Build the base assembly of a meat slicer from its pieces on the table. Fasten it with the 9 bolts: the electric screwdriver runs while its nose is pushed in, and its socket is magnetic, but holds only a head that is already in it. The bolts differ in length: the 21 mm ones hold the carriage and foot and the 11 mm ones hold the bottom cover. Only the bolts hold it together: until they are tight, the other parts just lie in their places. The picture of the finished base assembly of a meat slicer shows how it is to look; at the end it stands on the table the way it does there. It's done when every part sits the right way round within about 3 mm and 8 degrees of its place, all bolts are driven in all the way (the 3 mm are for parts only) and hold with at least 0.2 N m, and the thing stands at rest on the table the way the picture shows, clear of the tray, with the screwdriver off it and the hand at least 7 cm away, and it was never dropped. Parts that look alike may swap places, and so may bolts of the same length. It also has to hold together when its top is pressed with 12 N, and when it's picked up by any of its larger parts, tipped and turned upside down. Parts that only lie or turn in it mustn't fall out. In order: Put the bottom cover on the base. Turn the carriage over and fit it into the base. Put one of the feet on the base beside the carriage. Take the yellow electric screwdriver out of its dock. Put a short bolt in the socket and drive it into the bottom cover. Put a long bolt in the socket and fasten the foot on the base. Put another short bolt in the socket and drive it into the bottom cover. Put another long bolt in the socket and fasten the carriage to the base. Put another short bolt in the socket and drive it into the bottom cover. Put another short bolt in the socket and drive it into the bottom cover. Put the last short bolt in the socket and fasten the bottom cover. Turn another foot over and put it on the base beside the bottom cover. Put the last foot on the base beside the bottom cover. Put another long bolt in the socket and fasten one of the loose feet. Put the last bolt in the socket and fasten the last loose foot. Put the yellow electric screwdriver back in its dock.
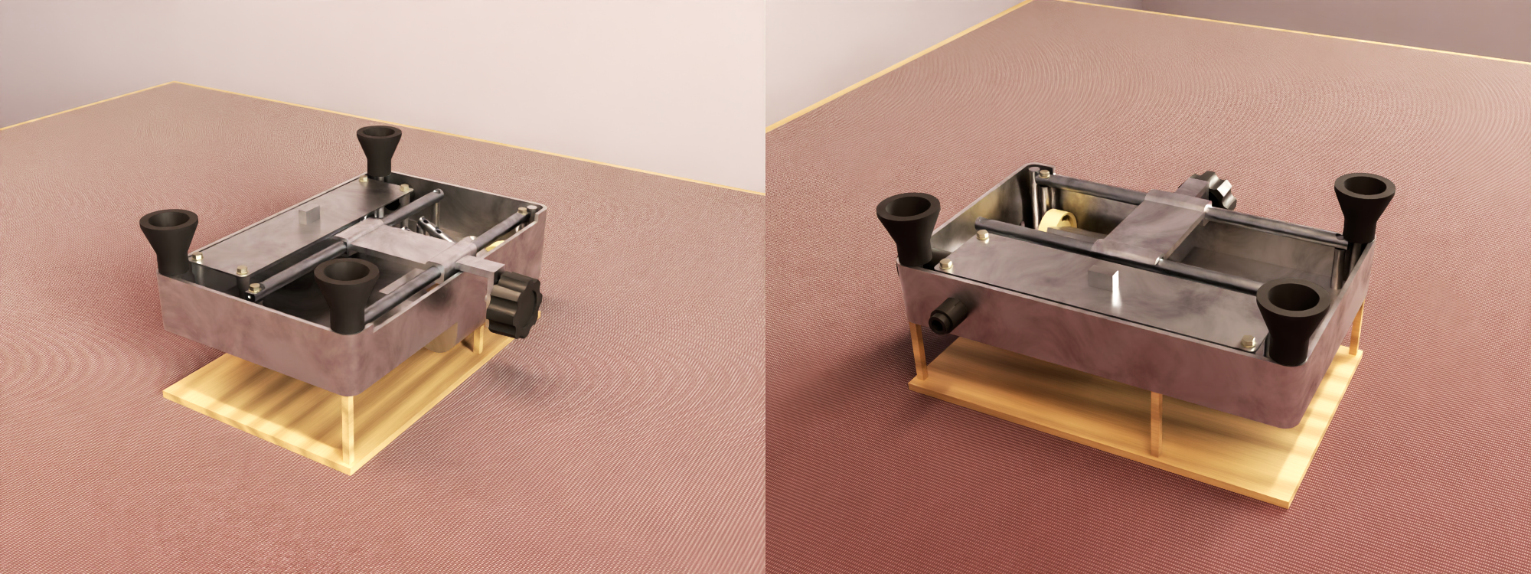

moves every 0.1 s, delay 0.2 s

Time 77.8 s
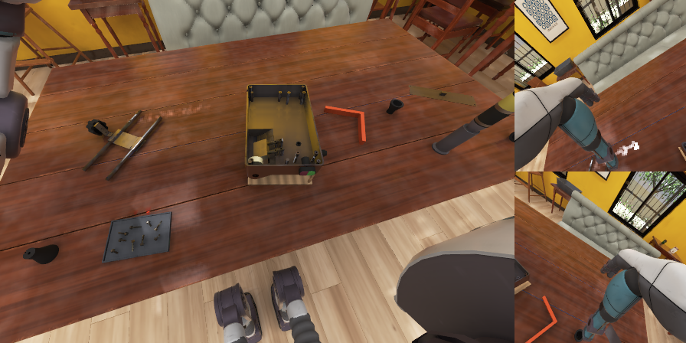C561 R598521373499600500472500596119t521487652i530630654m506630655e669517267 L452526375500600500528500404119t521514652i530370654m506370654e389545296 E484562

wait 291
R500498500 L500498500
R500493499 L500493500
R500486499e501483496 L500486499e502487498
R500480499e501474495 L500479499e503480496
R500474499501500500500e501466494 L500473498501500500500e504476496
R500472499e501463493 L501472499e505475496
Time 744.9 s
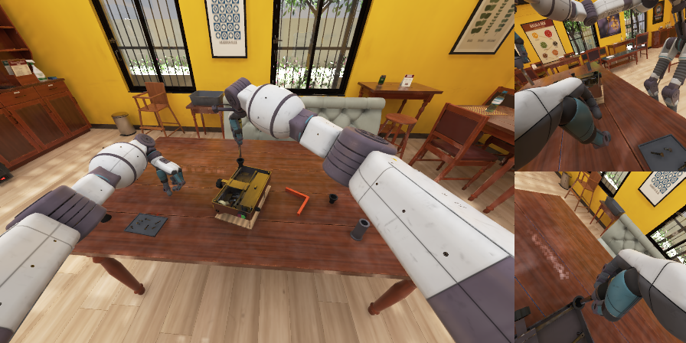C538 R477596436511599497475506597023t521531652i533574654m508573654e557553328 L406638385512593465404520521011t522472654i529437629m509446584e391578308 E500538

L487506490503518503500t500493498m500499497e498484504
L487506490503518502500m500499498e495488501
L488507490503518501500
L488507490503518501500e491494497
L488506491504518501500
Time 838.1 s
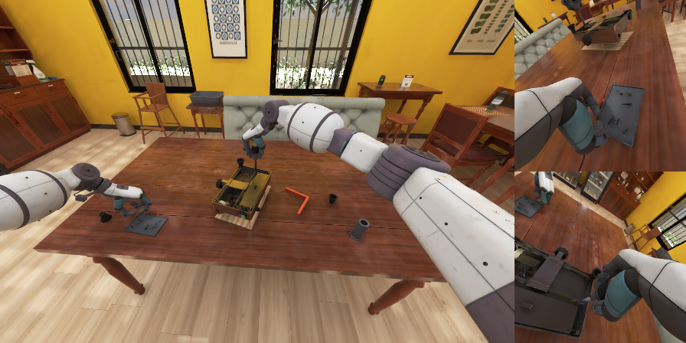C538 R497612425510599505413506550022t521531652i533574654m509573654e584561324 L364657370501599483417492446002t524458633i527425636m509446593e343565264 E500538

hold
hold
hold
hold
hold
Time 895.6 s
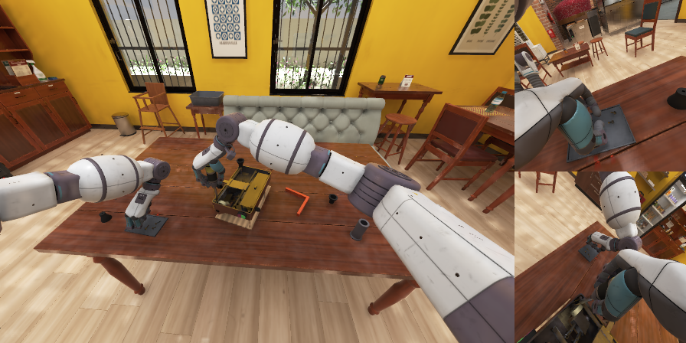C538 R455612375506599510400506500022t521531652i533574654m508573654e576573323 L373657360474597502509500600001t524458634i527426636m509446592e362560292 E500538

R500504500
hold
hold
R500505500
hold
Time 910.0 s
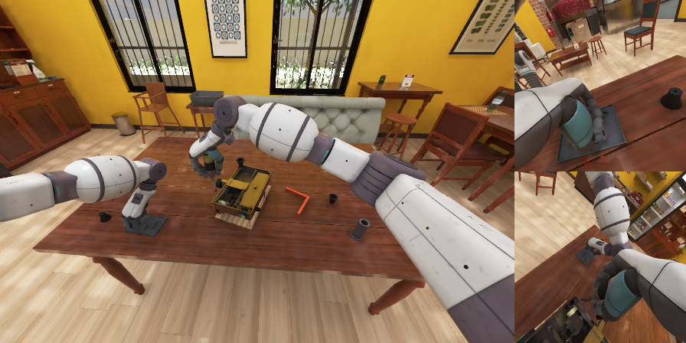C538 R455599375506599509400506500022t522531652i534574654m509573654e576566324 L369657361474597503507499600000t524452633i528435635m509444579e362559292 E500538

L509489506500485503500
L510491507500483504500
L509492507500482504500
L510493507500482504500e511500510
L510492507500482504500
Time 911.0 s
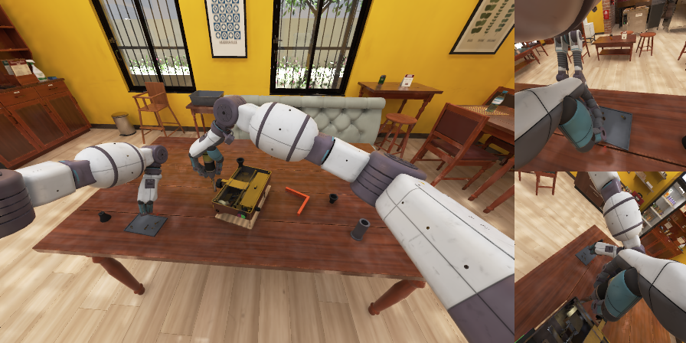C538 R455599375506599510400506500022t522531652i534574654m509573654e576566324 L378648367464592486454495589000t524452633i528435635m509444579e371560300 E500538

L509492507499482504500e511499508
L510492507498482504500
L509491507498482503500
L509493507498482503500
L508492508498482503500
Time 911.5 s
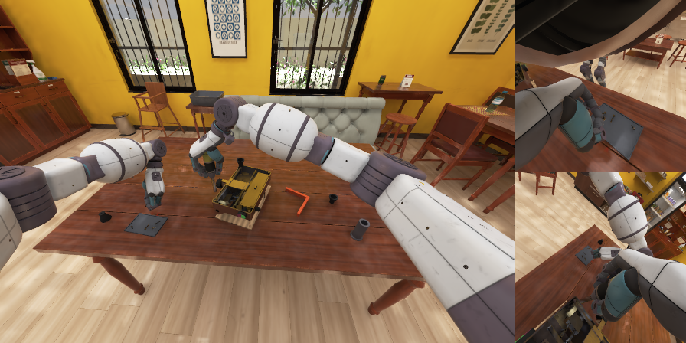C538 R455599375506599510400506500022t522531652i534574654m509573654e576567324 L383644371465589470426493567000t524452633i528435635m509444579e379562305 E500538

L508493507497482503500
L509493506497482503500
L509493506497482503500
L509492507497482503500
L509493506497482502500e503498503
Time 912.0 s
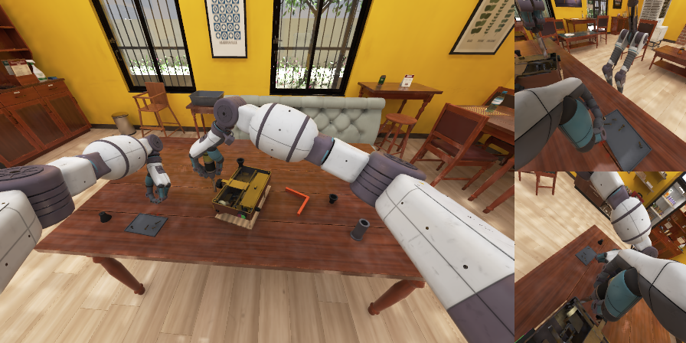C538 R455600375506599509400506500022t522531652i534574654m509573654e576566324 L388640374472585455409491540000t524452633i528435635m509444579e383564308 E500538

L508493506497482502500
R500498500500500501500 L507492506496482502500
R499497499500501502500 L508492506496482501500
R499496500499503503500 L508493506496482501500
R498495500499504505500 L507492506497481501500
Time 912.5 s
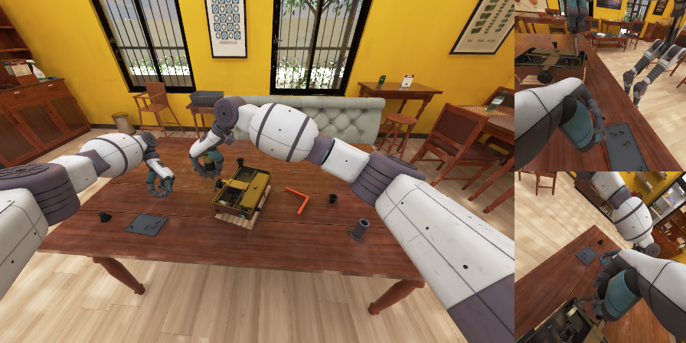C538 R455599375505599510400505500022t522531652i534574654m509573654e577567324 L393636377486581443401489509000t524452633i528435635m509444579e385564309 E500538

R496493500499506508500 L508492506496481501500
R495491500499507511500 L508492505496482500500
R494489501499508513500 L508492505496482500500
R495489501499509514500 L507492505497482500500e480496487
R494489500500510514500 L508492505497481499500
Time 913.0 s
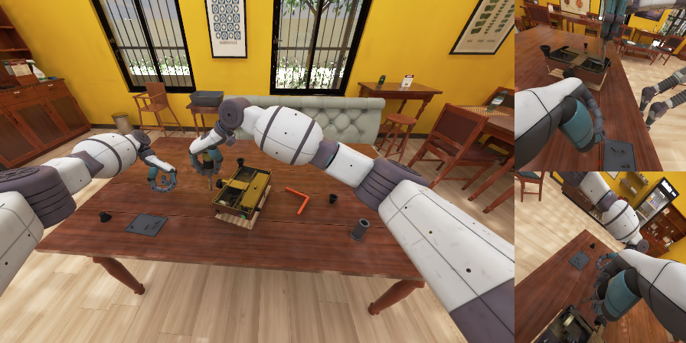C538 R453597375495600508400494508022t522531652i534574654m509573654e579570322 L398632379503576435403487480000t524452633i528435635m509444579e382564306 E500538

R494489500501510514500 L507492504496481498500
R493489500501510514500e513515490 L507491503496481498500
R494490500502509514500 L508492503497482498500
R494490499502509514500 L508492503497481498500
R493492498502510514500 L508494503497481498500
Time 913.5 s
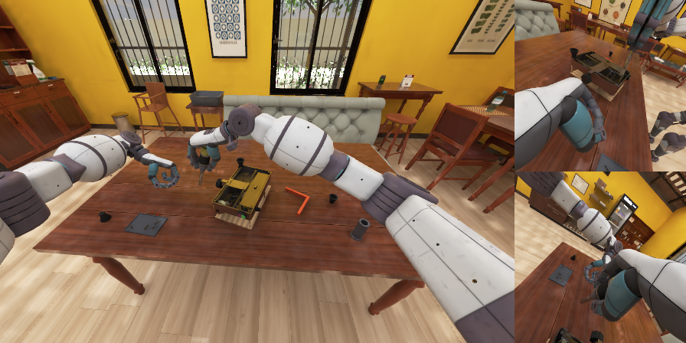C538 R449591376472596510408471525022t522531652i534574654m509573654e586579318 L403627382525571434414485451000t524452633i528435635m509444579e372563300 E500538

R493491499503510514500t503521495m500495498 L507493503497481498500
R493490499504509513500 L508492503497481497500e477496477
R493492499504508512500 L508492502497481497500
R491495500504508510500 L508492502497482497500
R490500500503506508500 L508492501498483497500
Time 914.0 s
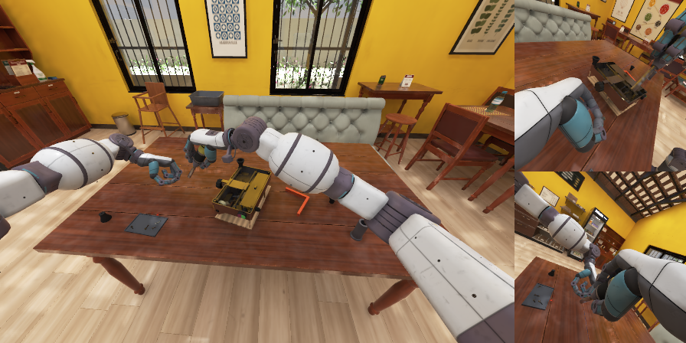C538 R444586376451584522425447539022t522531652i534574654m509573654e589593311 L409623385550565443437483425000t524452633i528435635m509444579e359562287 E500538

R490503502502504506500 L509491500499485497500
R490505502501503503500 L510490499499489498500
R491507502 L510490498499492499500
R494507503 L508492498500495499500
R497505502501500500500 L505494498
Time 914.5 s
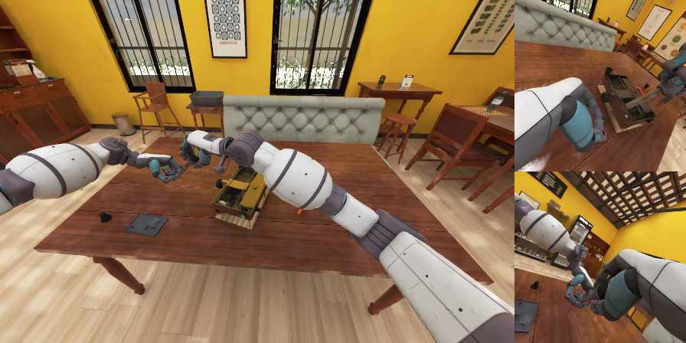C538 R439587377444578529435437543022t522531652i534574654m509573654e583603307 L414618386565561455456482412000t524452633i528435635m509444579e351561278 E500538

R498502501 L503497499
R499500500 L501498500
hold
hold
hold
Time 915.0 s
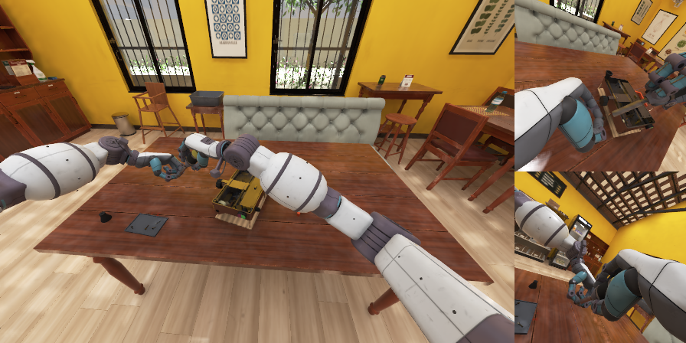C538 R437589378444577530435437542022t522531652i534574654m509573654e582604307 L416616385567560457459482411000t524452633i528435635m509444579e350560276 E500538

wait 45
R501500499499501501500
R502504499498503504500
R502508499498505507500
R503511498498506509500
R502511498498506510500 L500499499
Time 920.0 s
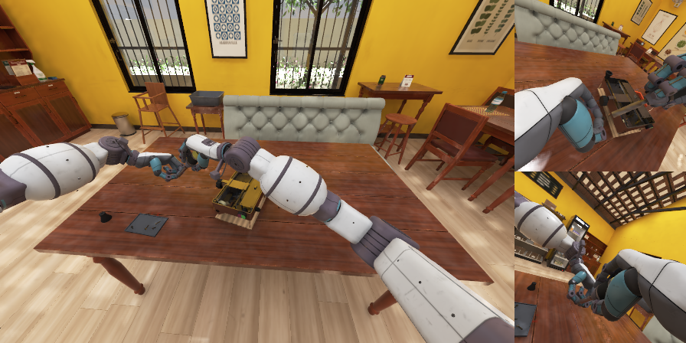C538 R438591378441575530440434546022t522531652i534574654m509573654e581609304 L416616385567560457459482411000t524452633i528435635m509444579e350560276 E500538

R502510498499505508500
R500508499499504505500
R498505500 L500499500
R497504500500501501500
R498501501500501501500
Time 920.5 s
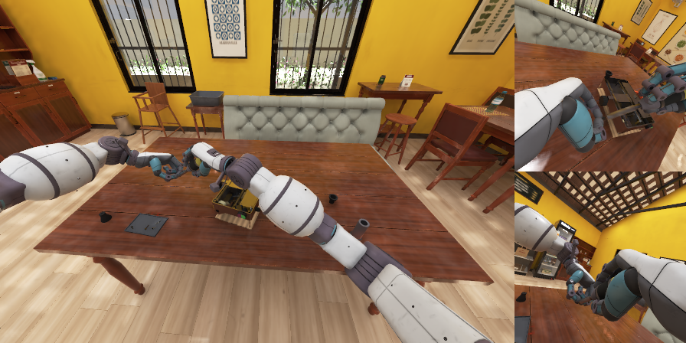C538 R438595378435568533452429552022t522531653i534574654m509573654e578621295 L416616385567560457459482411000t524452633i528435635m509444579e350560276 E500538

R499500500499501500500
R499498500498501500500
R498498501497502499500
R496497502496502498500
R495494503494503496500
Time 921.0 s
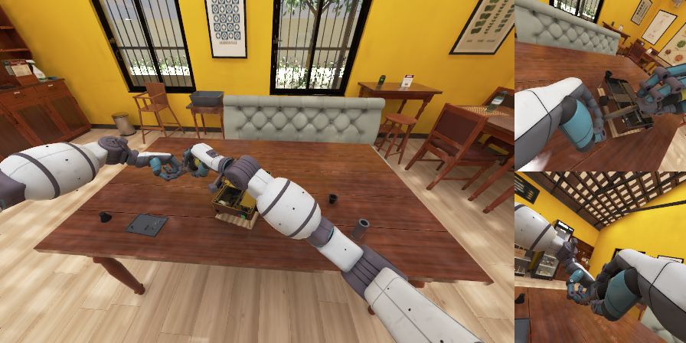C538 R437596378435568533454430554022t522531653i534574654m509573654e576623294 L416616385567560457459482411000t524452633i528435635m509444579e350560276 E500538

R495492504490505494500
R495491503489506494500
R496493502492504495500e488490513
R497496501497500496500 Le499497501
R500498501504495496500
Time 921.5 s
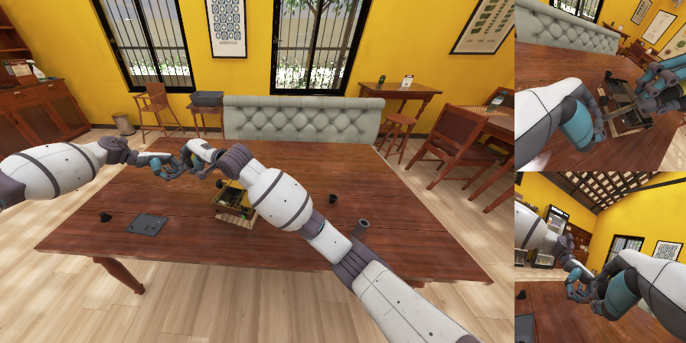C538 R435594379442577526453442567022t522531653i534574653m509573654e569620297 L416616385567560457459482411000t524452633i528435635m509444579e350560276 E500538

R501498500506493497500
R502498499502497499500
R501499499498502501500t502521494
hold
hold
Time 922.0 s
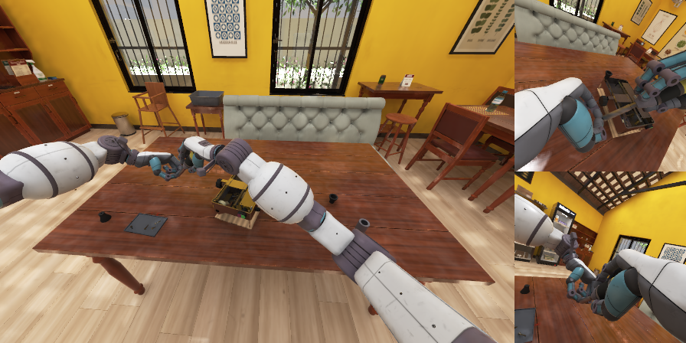C538 R434593379444579526448442563022t522531653i534574654m509573654e569616301 L416615385567560457459482411000t525452633i528435635m509444579e349559276 E500538

hold
hold
hold
hold
hold
hold
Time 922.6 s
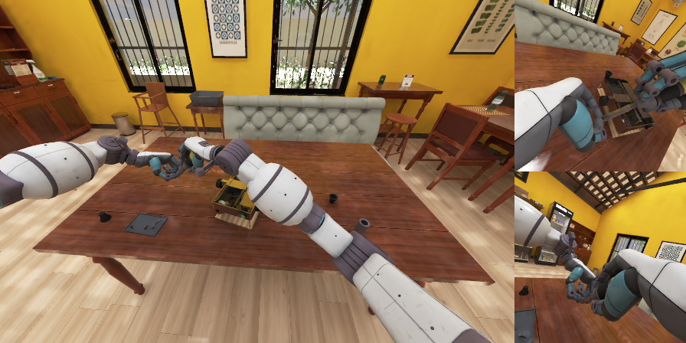C538 R434593379444579526449442564022t522531652i534574654m509573654e569617300 L416615385567560457459482411000t525452633i528435635m509444579e350559276 E500538

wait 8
Lt500495497
hold
hold
hold
Ri497488496
hold
Rt503521494
hold
hold
hold
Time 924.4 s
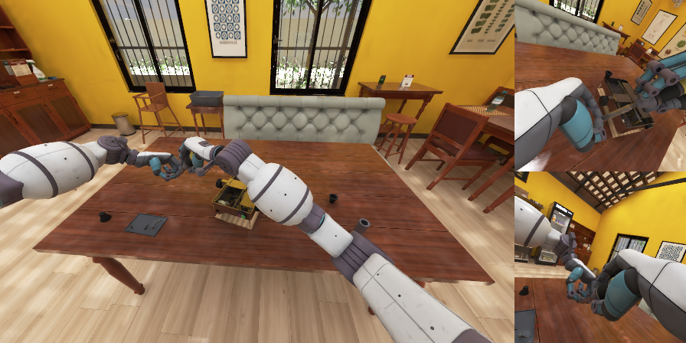C538 R434593379444579526449443564023t522531652i533575654m509573654e569617300 L416615385567560457459482411000t524452633i528435635m509444579e350559276 E500538

hold
hold
hold
hold
Rt502521494
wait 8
L500500500t501496498
R500499500500500499500 Lt500498499i500501500
Lt500501500i500499500
hold
Lt500501500i500499500
Lt500502500i500499500
R500499499 Lt500503500i500498500
Lt500506500i499493500m500501502
Lt500508500i499490500m500501507
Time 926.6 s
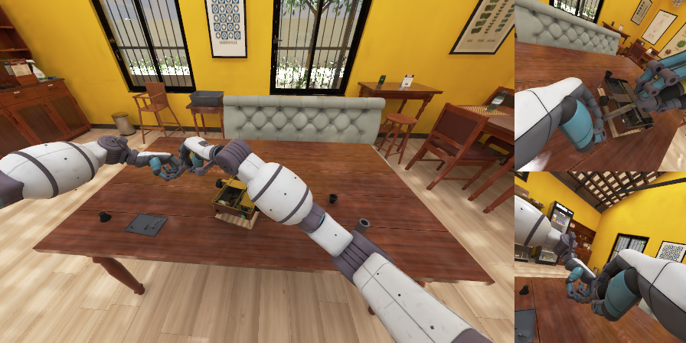C538 R434593379445579526448443564023t522531652i533575654m509573654e569616301 L416616385567560457459482411000t524453633i528433636m509444579e350559276 E500538

Lt500505500i499492500
Lm500500507
Rm499494497 Lm500500507
Lm500501506
Lm500500504
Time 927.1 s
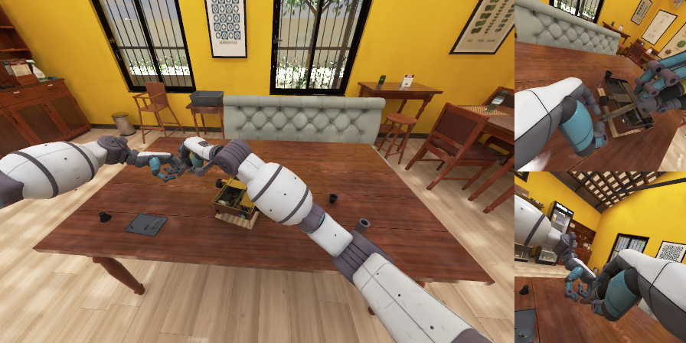C538 R434593379445579526448443564023t522531652i533575654m509573654e569616301 L416616385567560457459482411006t524461633i527423636m509445587e350559276 E500538

R500499500
Lm500500501
Rt502521494
R501498499 L499500500
R502497499
R506494499 L496502501500501500500
R511490500499501499500 L492503501501503501500i500501500
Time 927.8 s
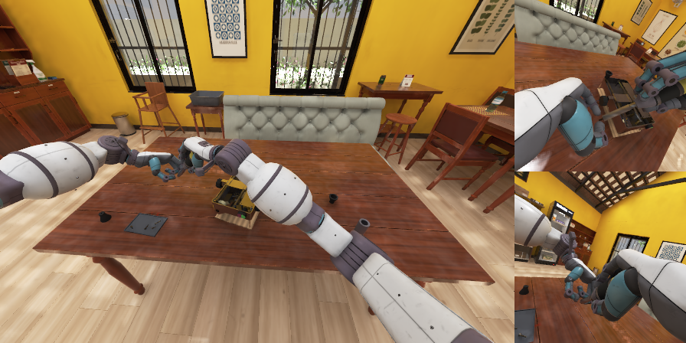C538 R434593379445579526448443564022t521531652i533575654m508573654e569616301 L416616385567560457459482411006t524461633i527423636m509446593e350559276 E500538

R518488505498504497500 L489506501502506502500
R523488512497507494500 L488509498503510503500t500498500i500503499m500500499
R527491519496509491500 L490512495505513504500t501495499i501504498m500501496
R529493525495511489500 L491513493506515505500i501505498
R531495527494513489500 L492513492506517505500t500496499m500500496
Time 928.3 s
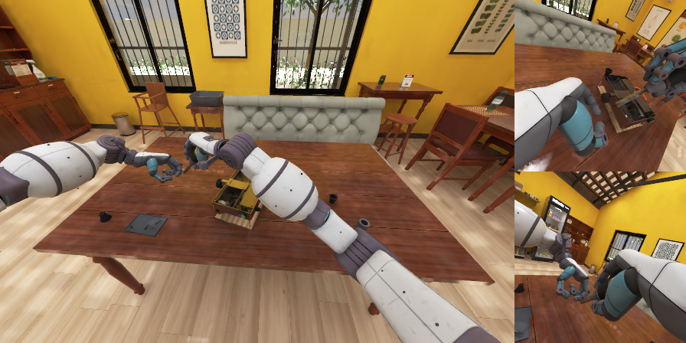C538 R443589383451583527450448569022t521531652i533575654m508573654e572612304 L411619385560564453450484415004t524460633i527425635m509446592e353561280 E500538

R532495527493514489500e502475516 L492513491506517504500m500500496e510500512
R534496527493514488500 L492512490507517504500t499502501i499497502m500499504
R535494527493513488500 L492512490507517504500
R535496525492513489500 L493513490507517503500
R535496525491514490500 L493512490507517502500
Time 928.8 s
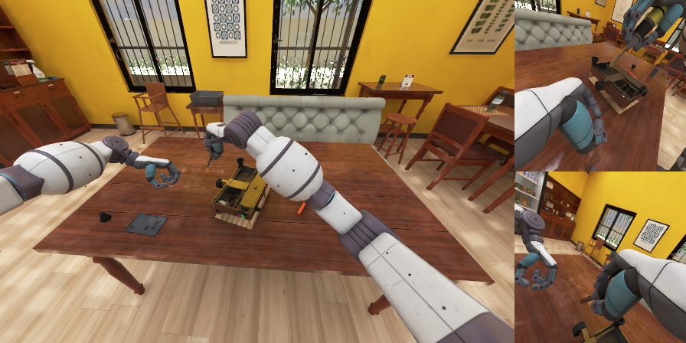C538 R458588395471592526458463583022t521531652i533575654m508573654e573603310 L406625380543573447431488429000t524456632i527429634m509446587e356561284 E500538

R537496524491514490500t502521494 L493512490507517502500
R538496523491513491500 L493513489507517502500
R538499523491513491500e501476511 L493513489508517501500
R537505522490513492500 L493512489508516500500
R537512520490512493500 L492512489508516500500e501500501
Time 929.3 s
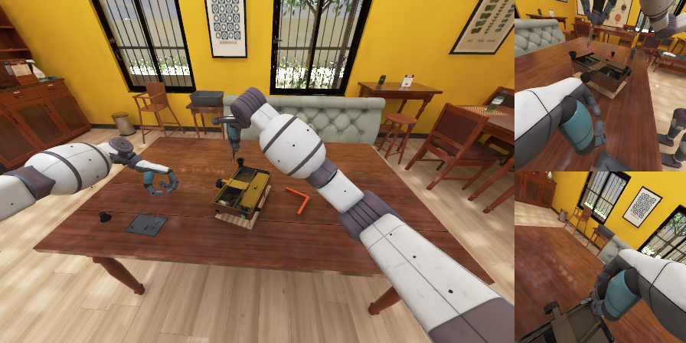C538 R478587408493599515474483595022t521531652i533575654m508573654e573591316 L402633375523582447413493452002t524458633i527426636m509445592e359564286 E500538

R536520518491511493500 L492513488507517500500
R532524516493510494500 L492512489507517499500
R526526513494508495500 L492513488507517499500
R518523509496506497500 L492512489507516498500
R510519505497503498500 L492512488507516497500
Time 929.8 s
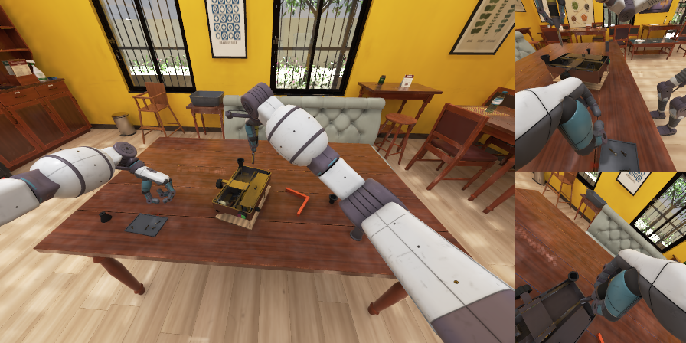C538 R499597418507600497496503600022t521531652i533575654m508573654e573585319 L396641369508589456402500482002t524458633i527426636m509445592e359566286 E500538

R504513501499501499500 L492513488507516497500
R501508500 L492513488507517497500e499502499
L492514489506516496500
R500501500t501521494i499488495 L492514490505515496500
L493516491504513497500
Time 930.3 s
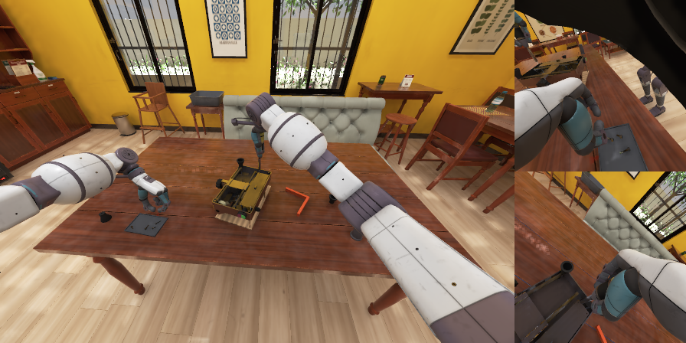C538 R503605420509599493500507600022t521531652i533575654m508573654e573587318 L392648364501595467401505512002t524458633i527426636m509445592e358568284 E500538

L496517493503509498500
Ri498488496 L498515495502505499500
L499511498
L500505500
L500503500
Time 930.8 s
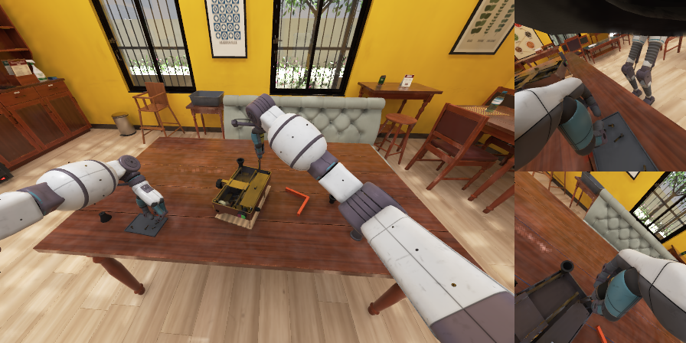C538 R503605420509599494500507600022t521531652i534575654m508573654e573587318 L389656360500596473405509529002t524458633i527426636m509445592e359571284 E500538

hold
hold
hold
hold
hold
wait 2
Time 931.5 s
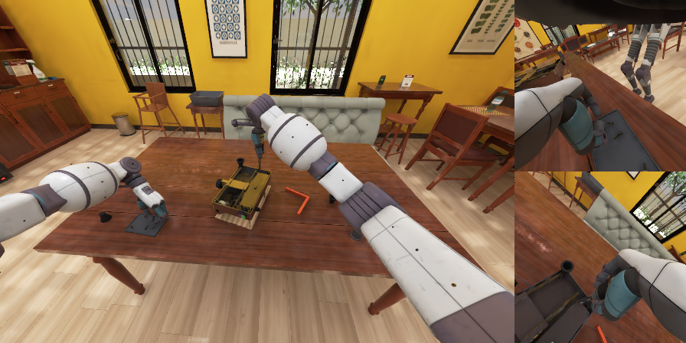C538 R503605420509599494500506600022t521531652i534575654m508573654e573587318 L389657361500596473405508529002t524458633i527426636m509445592e359572284 E500538

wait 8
Rt502521495
hold
hold
Rt502521494
hold
hold
hold
hold
hold
Ri498487495
hold
hold
hold
hold
hold
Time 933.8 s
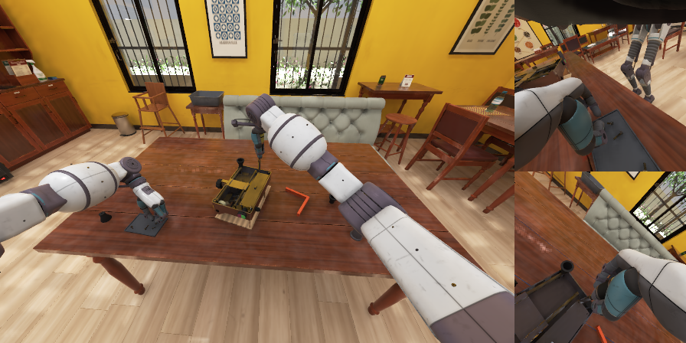C538 R503605420509599494500506600022t521531652i534575654m508574654e573587318 L389657361500596473405508529002t524458633i527426636m509445592e359572284 E500538

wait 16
Rt503521494
hold
hold
hold
Rm500495498
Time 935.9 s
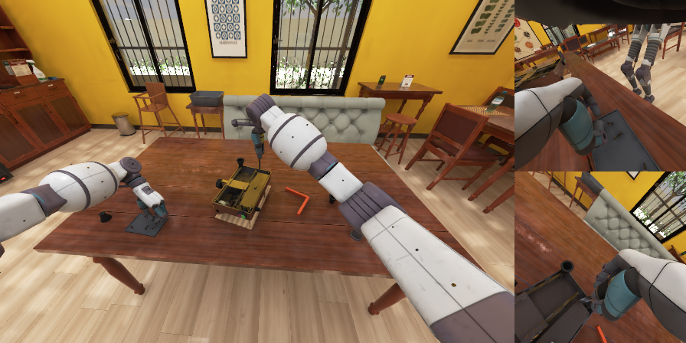C538 R503605420509599494500506600022t522532652i534575654m508573654e573587318 L389657361500596473405508529002t524458633i527426636m509445592e359572284 E500538

Ri497487495
hold
hold
hold
hold
hold
hold
hold
Rt502521494
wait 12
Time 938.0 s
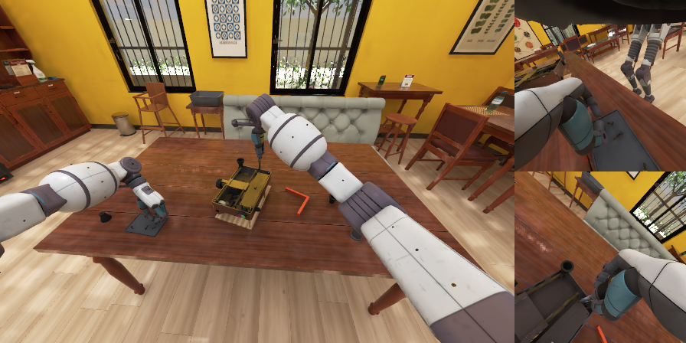C538 R503605420509599494500506600022t522532652i533575654m508574654e573587318 L389657361500596473405508529002t524458633i527426636m509445592e359572284 E500538

R500500503497500500500
R499502506494500500500
R498504509492500500500
R498505509491500500500
R499503506494501500500
R500502502497500500500
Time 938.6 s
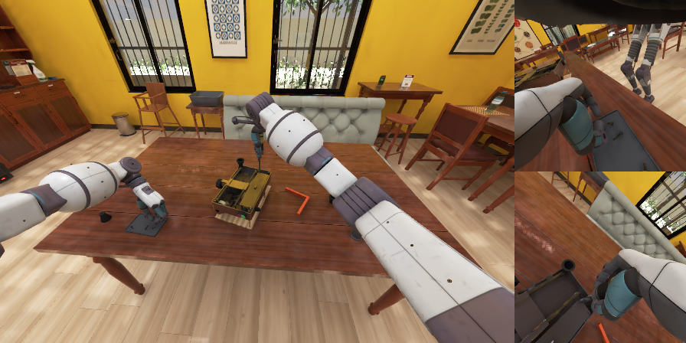C538 R502607423509598483500517599022t522532652i533575654m508574654e567583321 L389657361500596473405508529002t524458633i527426636m509445592e359572284 E500538

R501501500
R500500501
R500500502t501520494
hold
R500499501501500500500
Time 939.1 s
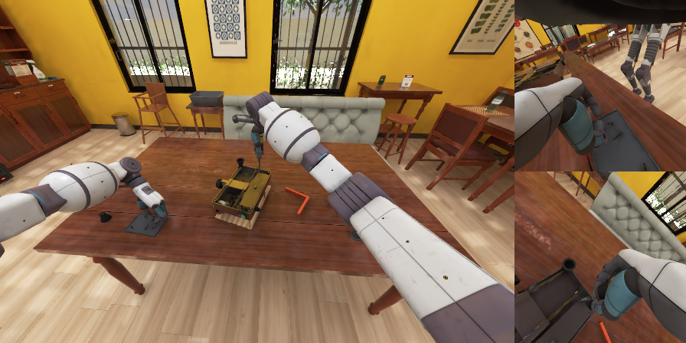C538 R502609424509598480499520598022t522532652i533575654m508574654e565582321 L389657361500596473405508529002t524458633i527426636m509445592e359572284 E500538

R500499499502500500500
R500498498503500500500t502521494
R500498497
R500498497502500500500e507501499
R500499497502500500500
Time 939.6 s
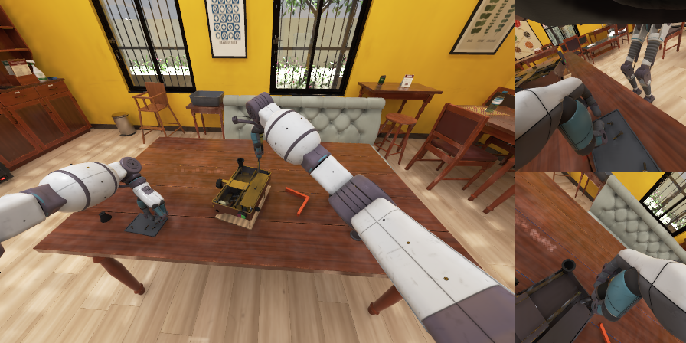C538 R502609423509598483500517598022t521531652i533575654m508574654e566583321 L389657361500596473405508529002t524458633i527426636m509445592e359572284 E500538

R501499497503500500500
R500499497 L500499500
R500498497502500500500
R500498497502500500500
R500498497503500500500
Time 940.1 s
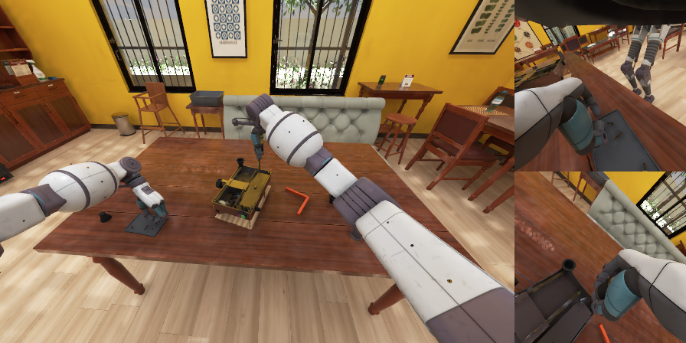C538 R502609422509599486500514599022t521531652i533575654m508574654e569584320 L389657361500596473405508529002t524458633i527426636m509445592e359572284 E500538

R500498497
R500498497502500500500
R500498497502500500500
R500499497502500500500
R500499497502500500500
